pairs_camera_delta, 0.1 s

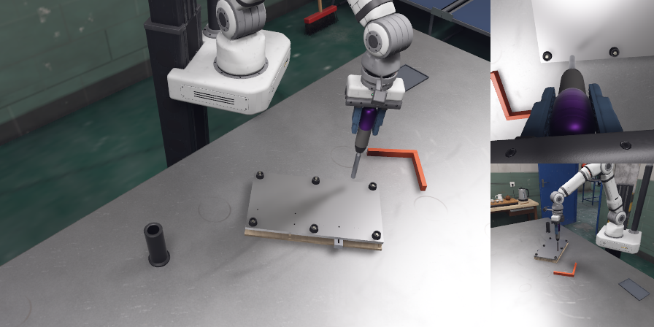R 263 -78 1034, -1 71 70, -99 -8 7, 34. Base. Camera 1651, 0 -71 -71

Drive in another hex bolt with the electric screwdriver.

position x=-42 y=-6 z=+4 rotation rx=+0.1 ry=-0.1 rz=+0.1 grip=-34
